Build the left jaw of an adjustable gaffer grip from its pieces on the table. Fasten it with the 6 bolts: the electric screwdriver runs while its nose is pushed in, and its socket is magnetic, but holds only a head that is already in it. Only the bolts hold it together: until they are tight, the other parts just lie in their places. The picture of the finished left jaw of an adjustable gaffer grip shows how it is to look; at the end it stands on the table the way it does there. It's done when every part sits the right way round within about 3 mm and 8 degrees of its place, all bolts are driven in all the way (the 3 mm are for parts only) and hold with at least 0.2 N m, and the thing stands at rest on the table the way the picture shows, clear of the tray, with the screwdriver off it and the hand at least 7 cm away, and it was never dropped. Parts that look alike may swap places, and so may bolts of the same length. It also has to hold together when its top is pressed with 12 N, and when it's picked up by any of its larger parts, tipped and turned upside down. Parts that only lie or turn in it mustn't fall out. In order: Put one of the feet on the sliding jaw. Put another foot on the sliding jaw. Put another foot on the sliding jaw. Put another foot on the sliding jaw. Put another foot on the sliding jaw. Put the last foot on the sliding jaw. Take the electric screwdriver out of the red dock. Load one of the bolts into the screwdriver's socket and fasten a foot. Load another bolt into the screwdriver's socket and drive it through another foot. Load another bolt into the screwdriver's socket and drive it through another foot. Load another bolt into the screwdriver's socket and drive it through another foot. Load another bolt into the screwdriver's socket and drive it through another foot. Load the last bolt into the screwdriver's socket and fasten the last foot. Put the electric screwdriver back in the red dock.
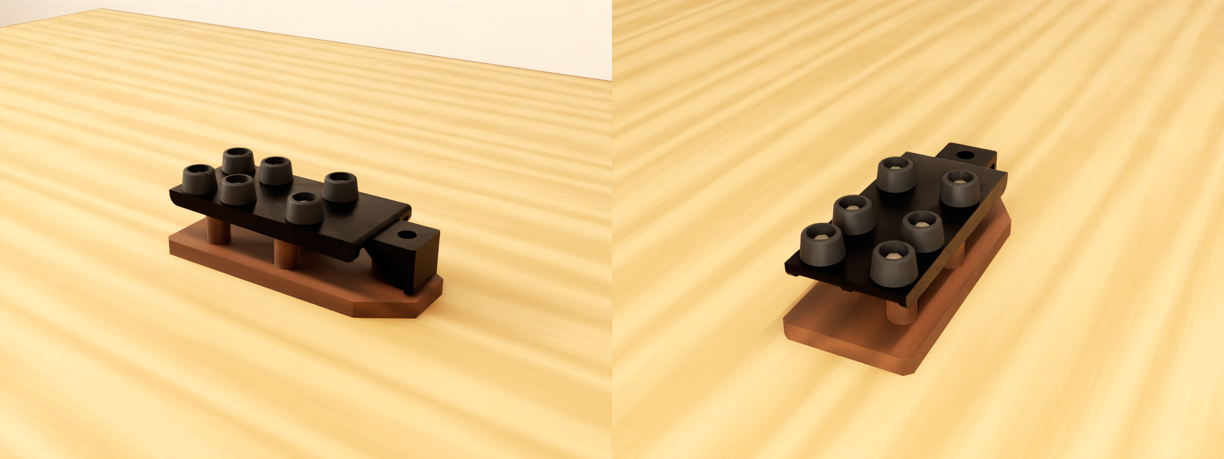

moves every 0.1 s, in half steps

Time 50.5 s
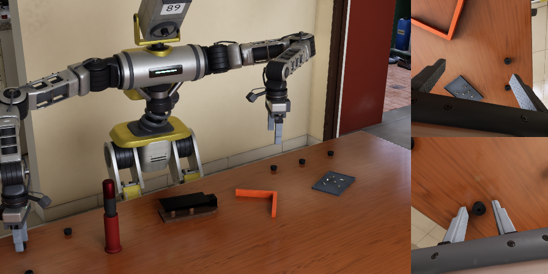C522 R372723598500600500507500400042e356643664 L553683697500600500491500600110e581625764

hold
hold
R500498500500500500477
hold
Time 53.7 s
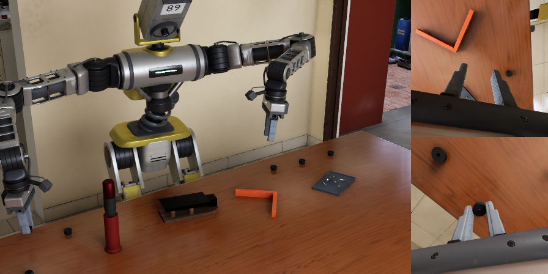C522 R377713607510599504501504400022e349640670 L547682692488599494486504599041e581625762

R546476590523524468500 L462492464489494524500
R549474593523522466500 L459492461491492527500
R551472593525522468500 L457490457491492527500
R556472590526522468500 L459490459489492526500
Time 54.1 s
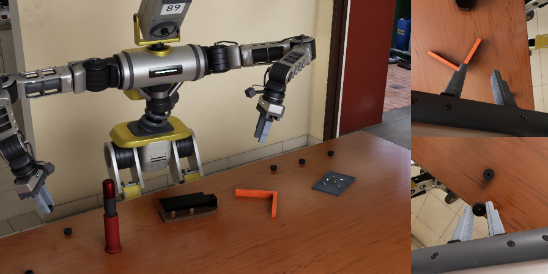C522 R387708626534593516487522403022e342638682 L538680683470594486480508598041e581627758

R563472584529522467500 L459488459488492528500
R570472579531522467500 L459488461490492531500e500506488
R575472574532520470500e490498522 L459488459490492531500
R583474565534520470500 L459488458490492531500e499512484
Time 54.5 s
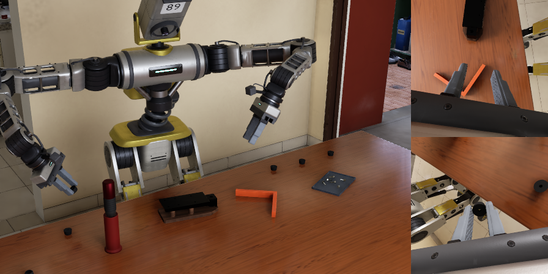C522 R402702643557577527480546413022e338635689 L529677675452584477472510595041e581629755

R587472557534518472500 L461488458490492531500
R592472550534516472500 L461486458490494531500
R596474543534514472500 L463488460492494531500
R597474533536514474500 L463488460492494531500
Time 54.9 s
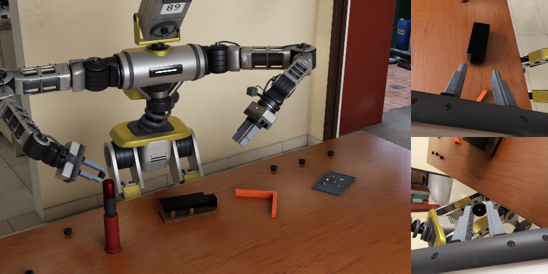C522 R422696654575555536482570431022e339636686 L521675666435569469465509593041e581632751

R599472525536512474500 L461486462492494529500
R599470515536510474500 L459486459494494529500
R597470503538510473500 L459486459494496529500
R598470490540508473500e549528434 L462488462492496529500
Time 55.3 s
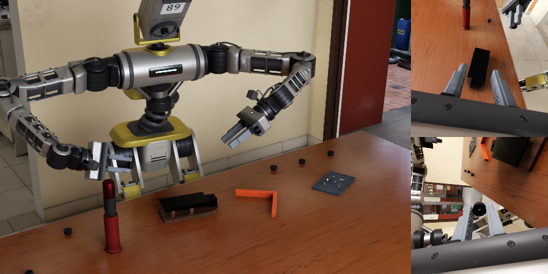C522 R443689658586528542493589454022e346641676 L512672657423552464460504592041e580638745

R599468482539506475500 L466488467493496527500
R601470475537504475500 L471492472495496524500
R598472466537502475500e576544435 L474496477497498518500
R593472461537500477500 L475498481498498512500e493516482
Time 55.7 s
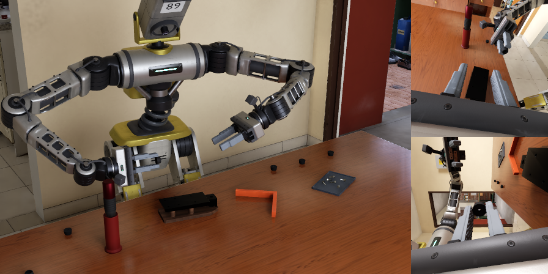C522 R465683653590499544510598482022e360650661 L505670651416537460457501590041e578645740

R592470459537500477500 L476500485
R583472461537498477500 L480502488
R570476465535496476500 L483508491
R560478475526496483500 L487508493
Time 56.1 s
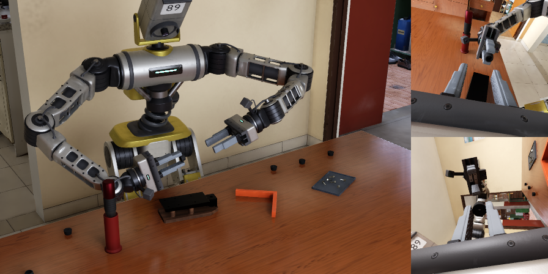C522 R483677644586471542527596509022e379660652 L501671648415535459457500590041e576645736

R555482490514500490500 L491504496
R544486502 L494502499
R531492508
R519494508 L500500500
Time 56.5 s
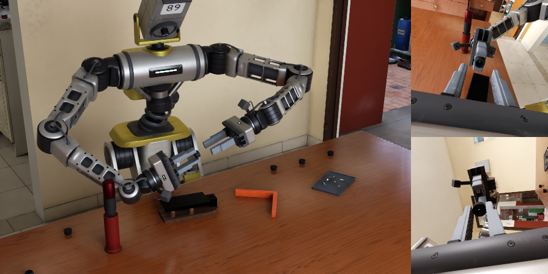C522 R492674644585465540531594515022e387663651 L500671647415535459457500590041e576646735

R507496503
hold
hold
hold
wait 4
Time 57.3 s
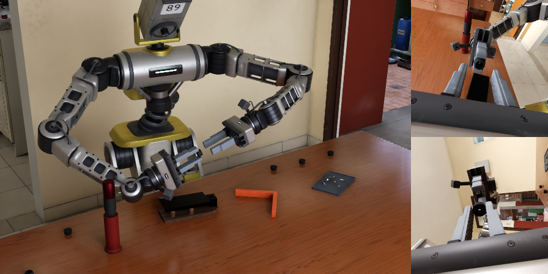C522 R493673644585465540531594515022e387663650 L500671647415535459457500590041e576646735

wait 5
L496502497
L487504493
L480506490
L476508489
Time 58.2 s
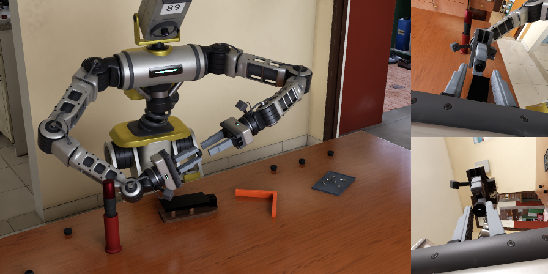C522 R493673644585465540531594515022e387663650 L497672646415535459457500590041e575646733

L478508490
L483506491
L489504494
hold
